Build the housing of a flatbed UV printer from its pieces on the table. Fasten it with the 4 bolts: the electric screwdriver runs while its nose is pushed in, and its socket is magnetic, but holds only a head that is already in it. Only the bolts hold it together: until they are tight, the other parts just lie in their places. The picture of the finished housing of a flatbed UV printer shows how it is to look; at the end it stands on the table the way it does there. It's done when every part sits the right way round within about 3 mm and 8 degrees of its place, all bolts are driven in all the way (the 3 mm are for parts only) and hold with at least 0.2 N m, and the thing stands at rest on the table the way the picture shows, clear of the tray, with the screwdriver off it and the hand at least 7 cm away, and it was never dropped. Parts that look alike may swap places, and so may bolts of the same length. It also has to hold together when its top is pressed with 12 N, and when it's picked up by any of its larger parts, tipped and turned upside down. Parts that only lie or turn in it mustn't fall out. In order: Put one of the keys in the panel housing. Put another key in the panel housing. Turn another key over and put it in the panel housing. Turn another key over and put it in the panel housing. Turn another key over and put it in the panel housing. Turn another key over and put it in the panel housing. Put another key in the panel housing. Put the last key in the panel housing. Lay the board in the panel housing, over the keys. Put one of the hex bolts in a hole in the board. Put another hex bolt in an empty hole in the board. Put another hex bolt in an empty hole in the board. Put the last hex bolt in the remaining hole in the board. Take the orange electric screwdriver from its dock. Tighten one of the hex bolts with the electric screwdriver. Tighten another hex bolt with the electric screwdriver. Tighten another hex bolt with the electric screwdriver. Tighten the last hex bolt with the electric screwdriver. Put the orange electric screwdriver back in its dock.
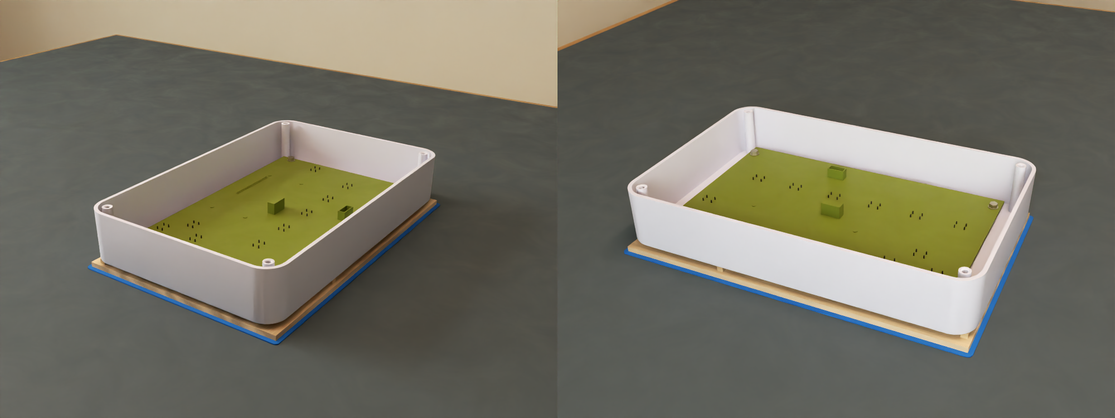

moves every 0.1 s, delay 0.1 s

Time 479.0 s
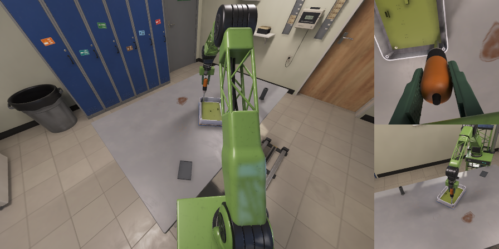C545 R539631496500600499400500495036e542517393 E496546

R500503500
hold
hold
R500503500
hold
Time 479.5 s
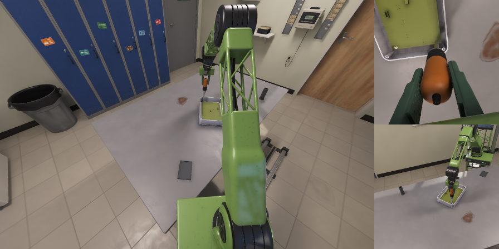C545 R539631496500600499400500495036e542517393 E496546

hold
R500503500
hold
hold
R500503500
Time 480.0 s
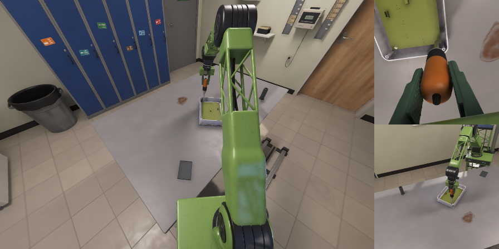C545 R539631496500600499400500495036e542517393 E496546

hold
R500503500
R500503500
hold
R500503500
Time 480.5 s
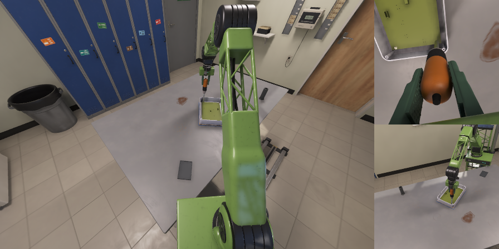C545 R539631496500600499400500495036e542517393 E496546

hold
R500503500
hold
R500504500
hold
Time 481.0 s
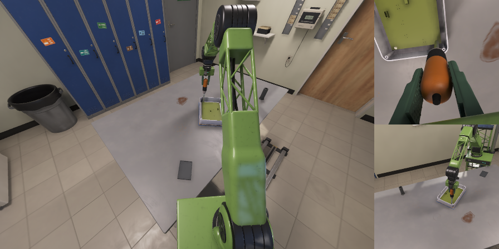C545 R539632496500600499400500495036e542517394 E496546

hold
hold
hold
hold
hold
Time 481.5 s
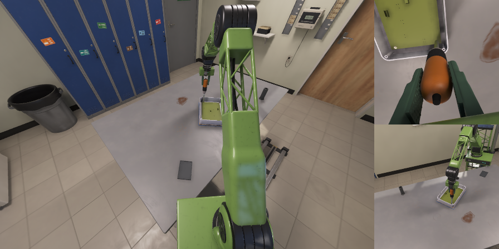C545 R539632496500600499400500494036e542517394 E496546

hold
hold
hold
hold
hold
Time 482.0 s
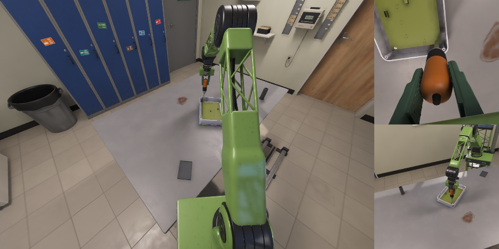C545 R539632496500600499400500495036e542517394 E496546

hold
hold
hold
hold
hold
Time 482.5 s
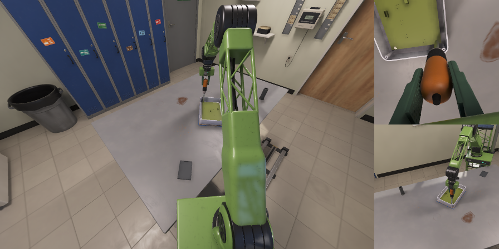C545 R539632496500600499400500495036e542517394 E496546

hold
R500501500
R500498500
R500497500
R500498500
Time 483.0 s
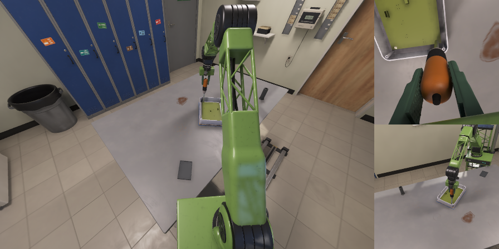C545 R539631496500600499400500495036e542517393 E496546

R499499499
R499501499
R500503500
R500505500
R500505500
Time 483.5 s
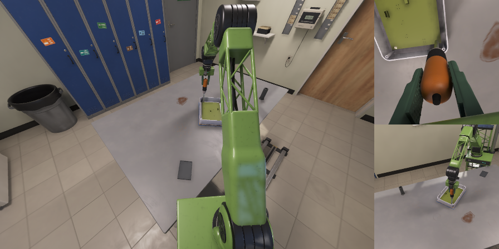C545 R538632496500600499400500495036e542517393 E496546

hold
hold
hold
hold
hold
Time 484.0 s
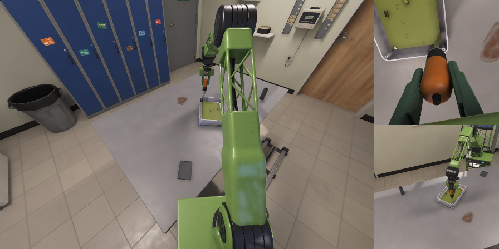C545 R538632496500600499400500495036e542517394 E496546

hold
hold
hold
hold
hold
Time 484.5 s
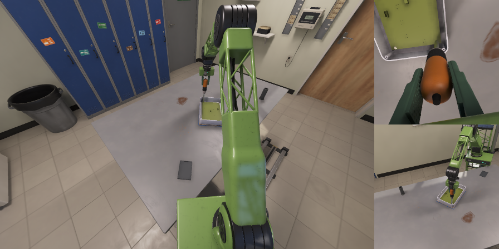C545 R538632496500600499400500495036e542517394 E496546

hold
hold
hold
hold
R500502500
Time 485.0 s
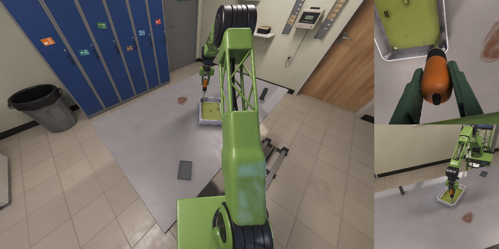C545 R538632496500600499400500495036e542517394 E496546

R500501500
R500498500
R500495500
R500490499
R500483498
